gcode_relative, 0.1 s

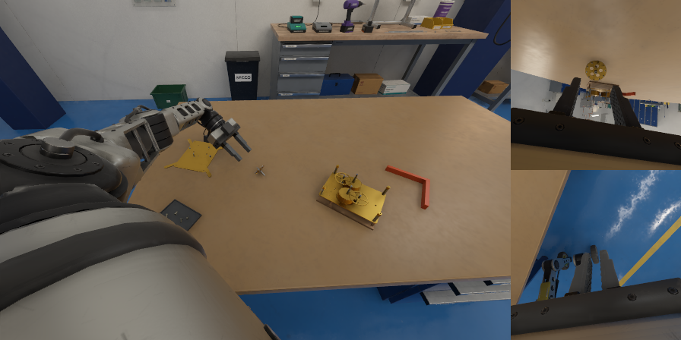R 419 -299 237, 0 0 -100, 0 -100 0, 14. L 459 442 67, 15 -80 -59, 99 14 6, 45. Base. Head 42 45. Camera 100 55 510, 52 48 -71, 67 -74 0

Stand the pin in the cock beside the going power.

T2 G91 G1 X0.6 Y-2.1 Z-1.0
